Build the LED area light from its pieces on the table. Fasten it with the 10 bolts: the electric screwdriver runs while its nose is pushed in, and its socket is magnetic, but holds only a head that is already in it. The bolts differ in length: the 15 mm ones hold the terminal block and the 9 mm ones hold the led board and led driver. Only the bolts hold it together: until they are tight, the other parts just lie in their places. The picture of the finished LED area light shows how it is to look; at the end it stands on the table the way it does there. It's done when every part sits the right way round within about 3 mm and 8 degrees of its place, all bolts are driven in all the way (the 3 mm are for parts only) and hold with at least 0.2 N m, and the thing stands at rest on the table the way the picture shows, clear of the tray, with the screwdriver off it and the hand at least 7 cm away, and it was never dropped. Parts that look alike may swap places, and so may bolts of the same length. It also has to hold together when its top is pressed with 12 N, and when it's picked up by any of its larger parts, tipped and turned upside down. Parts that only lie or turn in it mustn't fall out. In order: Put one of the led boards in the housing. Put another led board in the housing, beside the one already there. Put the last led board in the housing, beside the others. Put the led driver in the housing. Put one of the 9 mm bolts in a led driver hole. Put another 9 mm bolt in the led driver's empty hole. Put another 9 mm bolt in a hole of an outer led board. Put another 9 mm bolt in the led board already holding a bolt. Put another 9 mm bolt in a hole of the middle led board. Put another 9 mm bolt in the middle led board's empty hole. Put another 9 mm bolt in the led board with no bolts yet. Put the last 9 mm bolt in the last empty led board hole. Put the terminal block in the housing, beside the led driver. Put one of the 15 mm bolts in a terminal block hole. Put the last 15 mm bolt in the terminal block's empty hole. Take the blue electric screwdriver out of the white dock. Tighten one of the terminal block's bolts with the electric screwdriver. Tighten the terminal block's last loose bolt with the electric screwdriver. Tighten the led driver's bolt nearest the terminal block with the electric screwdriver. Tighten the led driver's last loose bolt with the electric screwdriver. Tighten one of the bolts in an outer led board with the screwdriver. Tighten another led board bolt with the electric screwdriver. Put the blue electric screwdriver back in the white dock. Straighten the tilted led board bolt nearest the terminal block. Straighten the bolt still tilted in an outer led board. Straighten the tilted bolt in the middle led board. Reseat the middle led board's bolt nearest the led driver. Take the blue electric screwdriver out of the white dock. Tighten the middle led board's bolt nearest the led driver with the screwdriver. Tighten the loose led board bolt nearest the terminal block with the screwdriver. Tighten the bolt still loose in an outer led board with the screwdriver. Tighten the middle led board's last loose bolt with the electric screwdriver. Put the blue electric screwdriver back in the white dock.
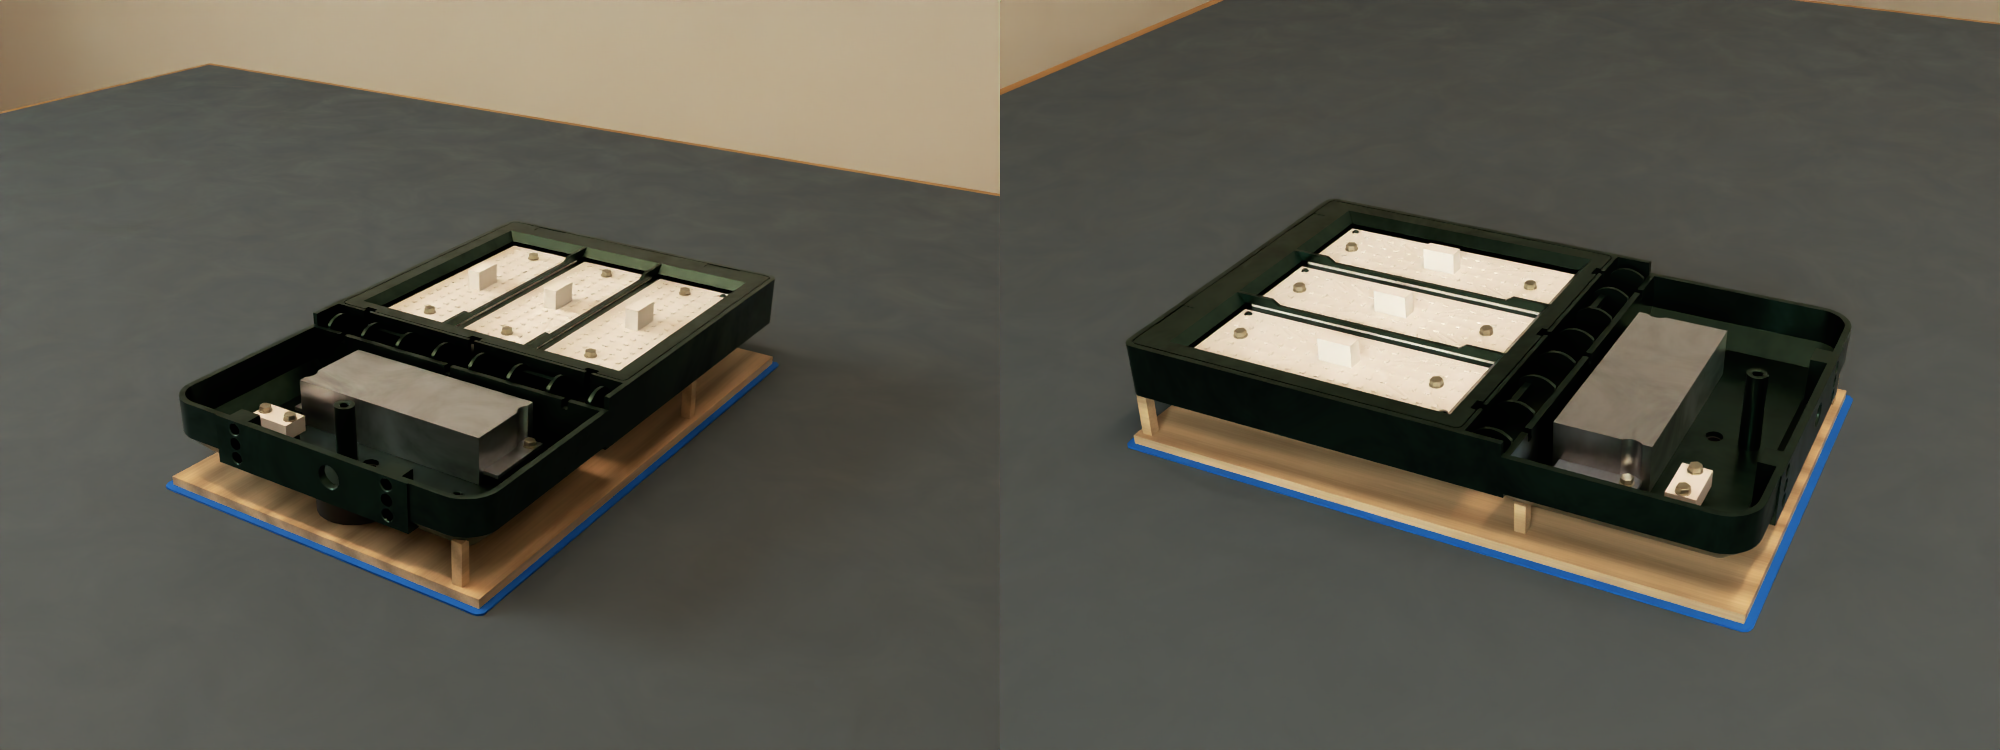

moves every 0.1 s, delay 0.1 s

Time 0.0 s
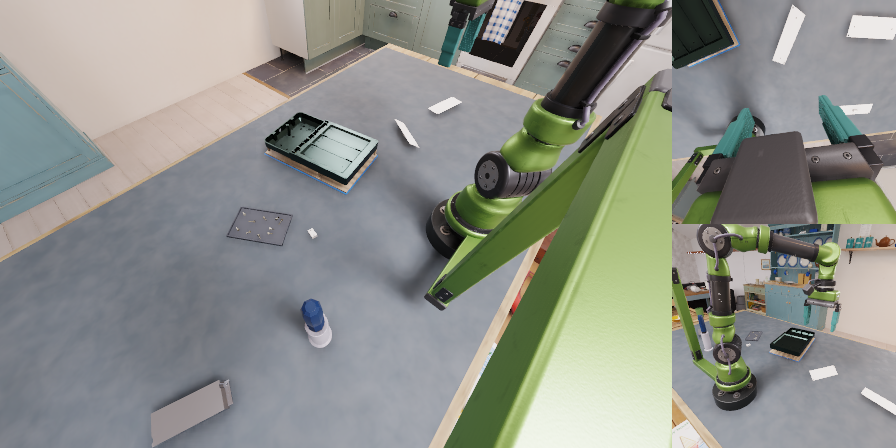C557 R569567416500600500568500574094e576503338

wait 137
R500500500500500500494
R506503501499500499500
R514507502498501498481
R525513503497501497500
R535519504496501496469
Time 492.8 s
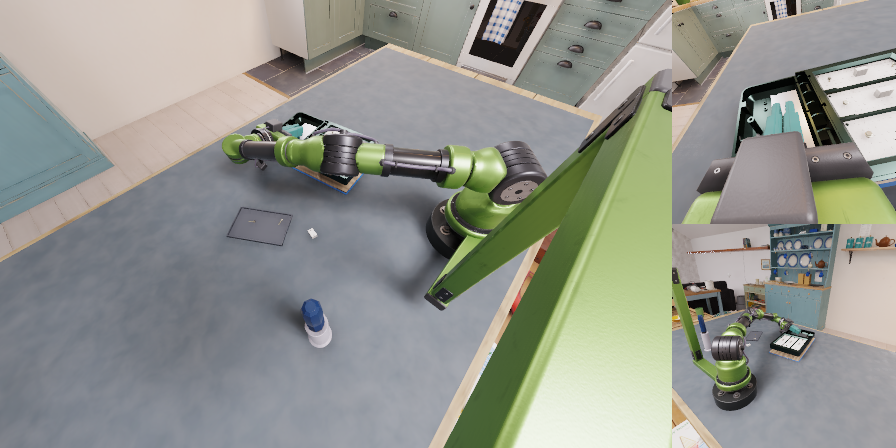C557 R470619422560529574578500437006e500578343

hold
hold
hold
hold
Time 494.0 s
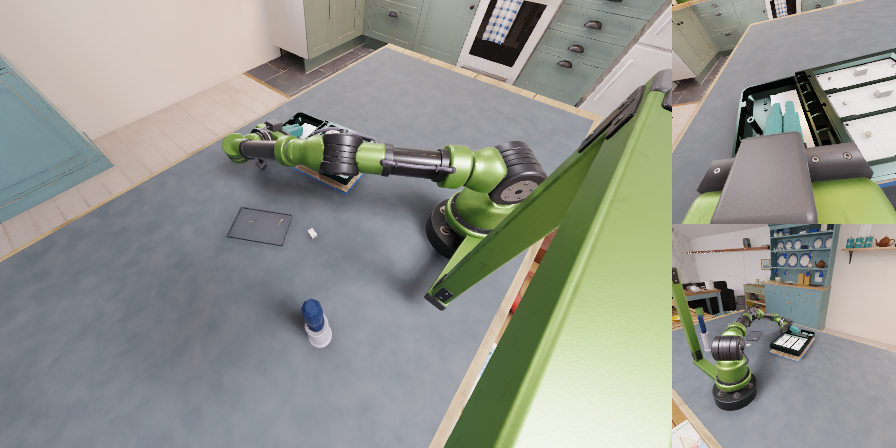C557 R470619422560531574578500437006e500576343

R502488501479500516500
R505488498475497514500
R509489493474491507500
R513491486474486501500
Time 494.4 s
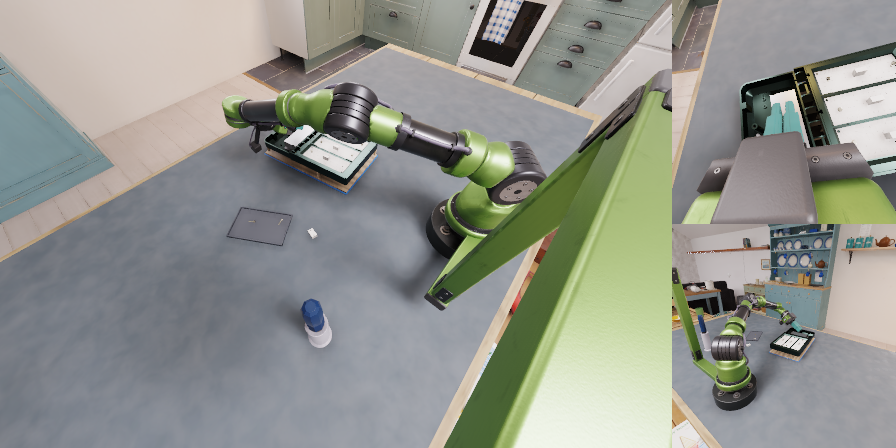C557 R472613422548565559580496440006e507549346

R516492482475482497500
R517494479477478495500e528458505
R518495478478477496500
R518496477479476497500
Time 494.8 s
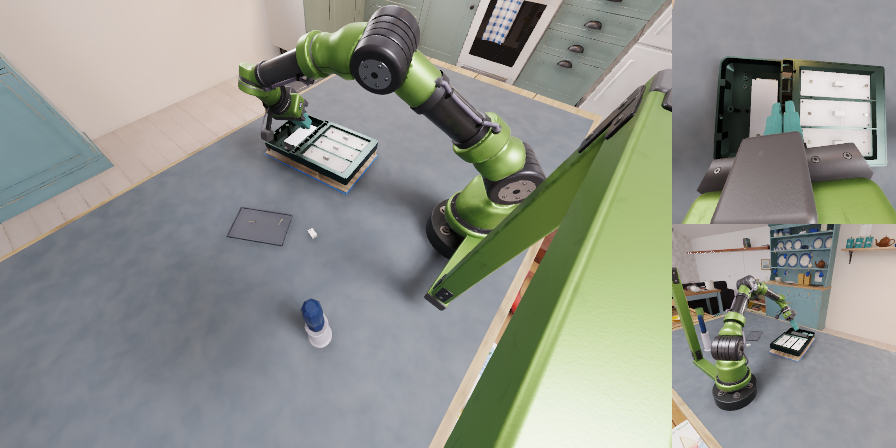C557 R479610414535582545593476471006e519530347

R517498477479475498500
R517500477480474499500
R516500477481474500500
R517502477482474500500
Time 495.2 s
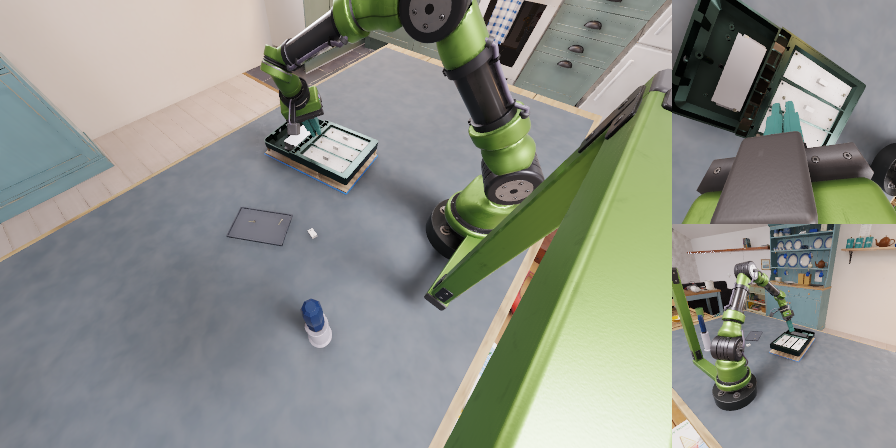C557 R485610405524592531595472510006e529521349

R518504478482473501500
R519505478483473503500
R520505477484472505500
R519507477486473506500
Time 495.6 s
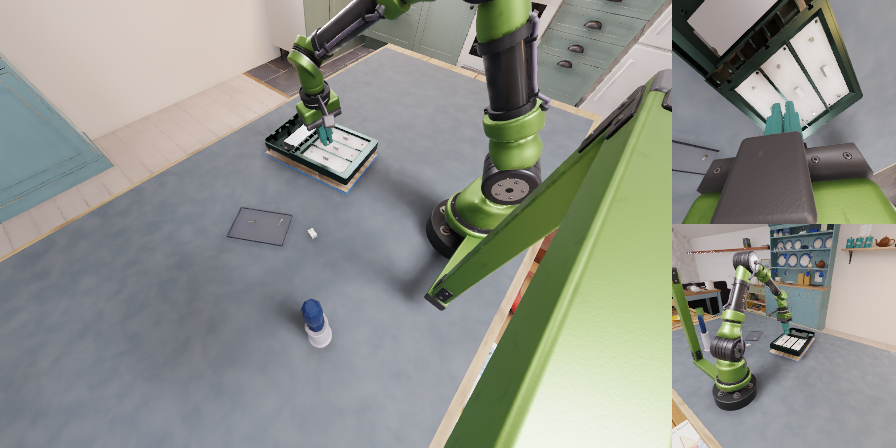C557 R494611394510599511580485557006e544512351

R517508479488475506500
R512511484491481505500
R506513490495489503500
R502511495498495502500
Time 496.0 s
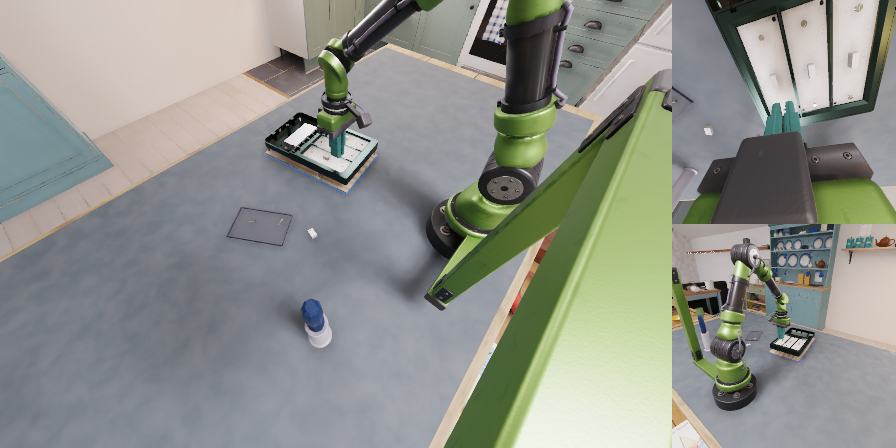C557 R500615386500600498558502581006e550510353

R501506498
hold
hold
hold
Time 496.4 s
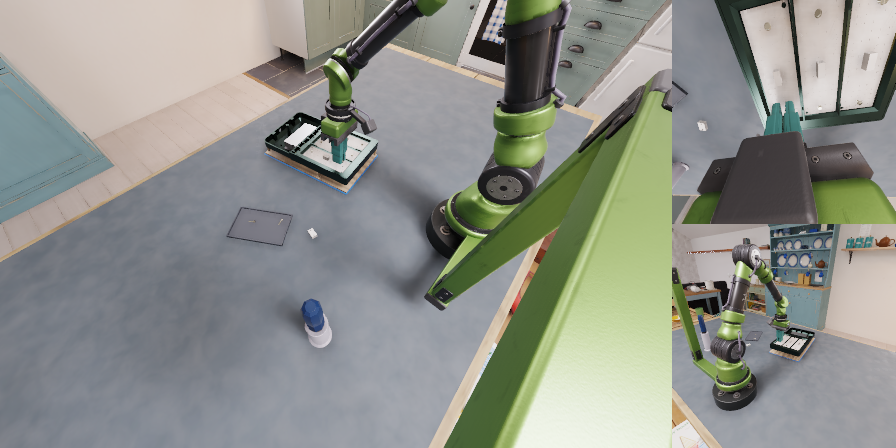C557 R500618385499600497556503583006e550510353

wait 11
R500502500502500498500
R500504500505500496500
R501505500507500495500
R501505500507499496500
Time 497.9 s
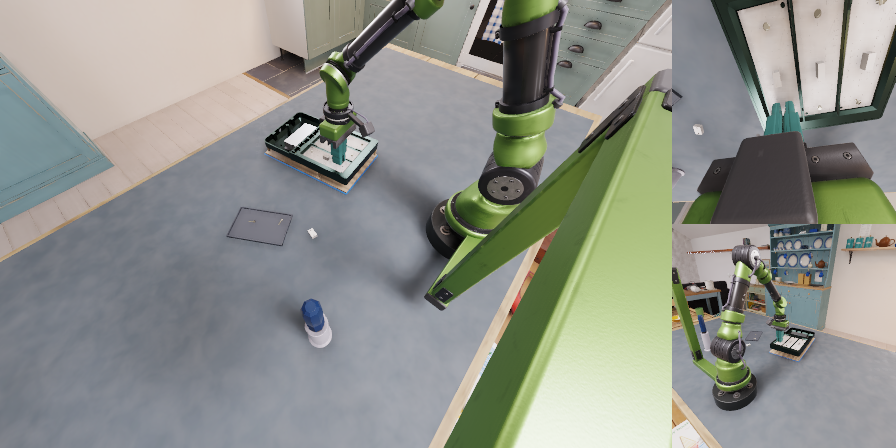C557 R500619385503600501556497583006e549511353

R501504500
R501504500502500499500
R501503500
R500502500
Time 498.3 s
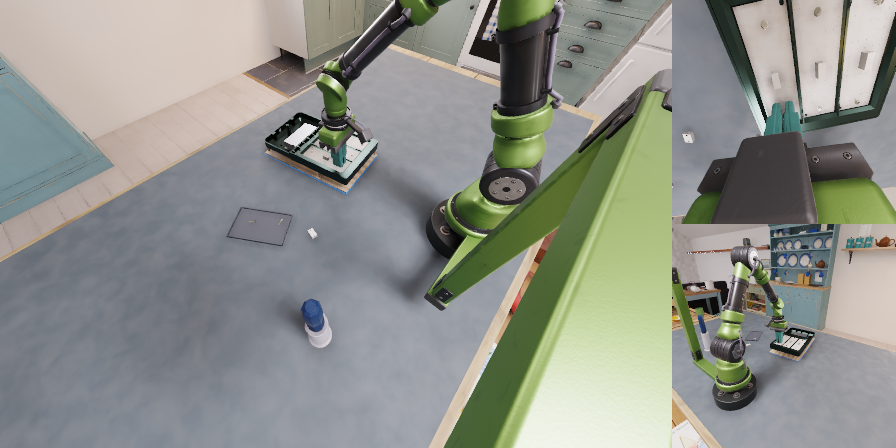C557 R501621385506600507556491583006e547511351

R500501500
hold
R500501500
R500503500
hold
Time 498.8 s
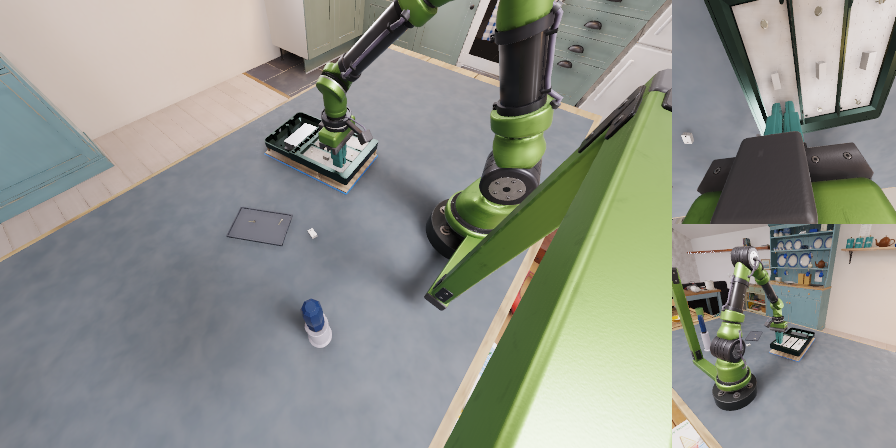C557 R501621385506600507556491583006e546511351

hold
R500500500
hold
hold
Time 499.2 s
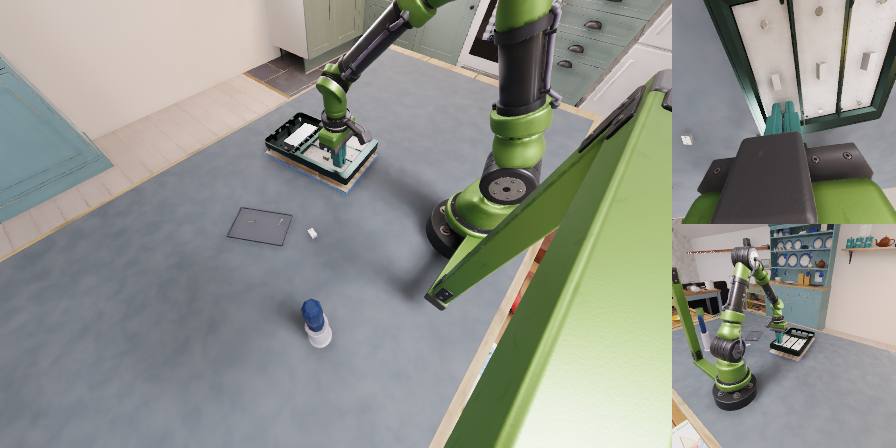C557 R501621385506600507556491583006e546511351

hold
hold
hold
hold
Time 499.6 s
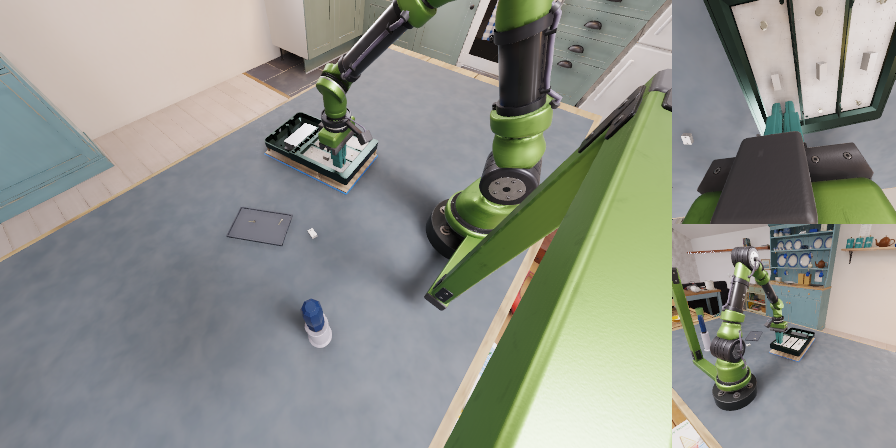C557 R501621385506600507556491583006e546511352

hold
R500500499
R501501498
R501501499
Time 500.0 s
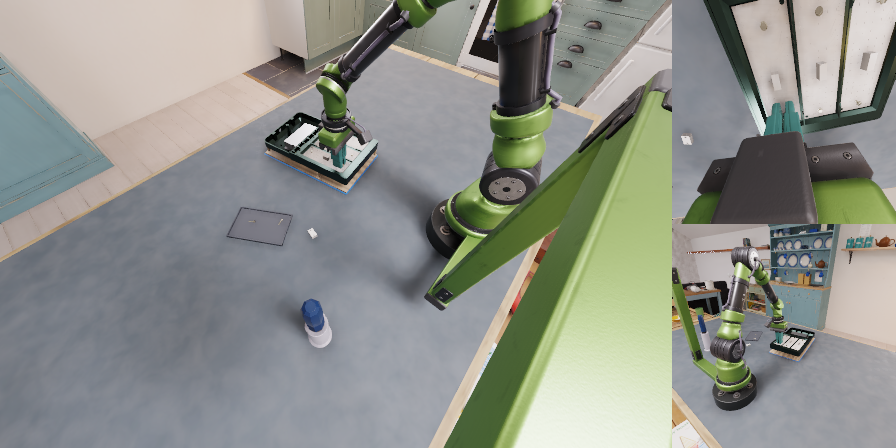C557 R501621385506600507556491583006e546511351

R500501501
R499501501
R498502500
R499502500
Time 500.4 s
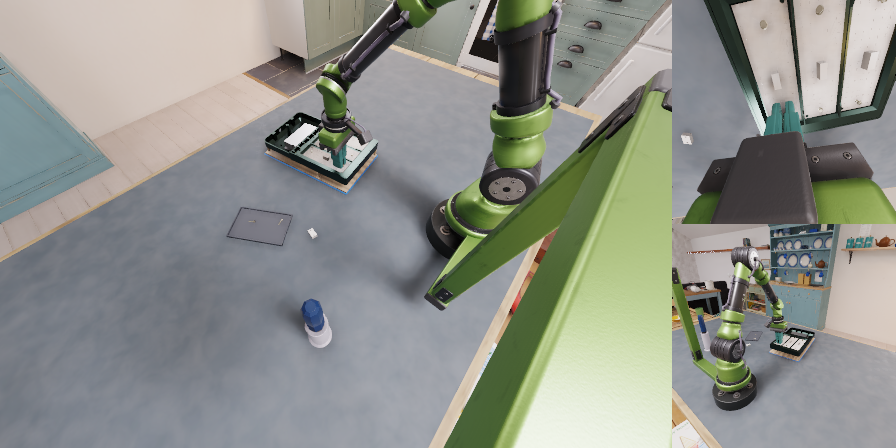C557 R501621385506600507556491583006e546511351

R501502500
hold
R500502500
hold
